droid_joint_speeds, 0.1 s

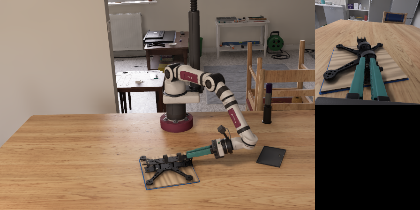R joints -37 79 60 -98 126 -76, 408 70 66, 2 -97 -24, -100 -2 -2, 10. Camera 1703 94 830, -92 -10 -38, -9 99 -6

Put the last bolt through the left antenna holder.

[-0.02, -0.13, 0.06, -0.05, 0.09, -0.11, 0.74]
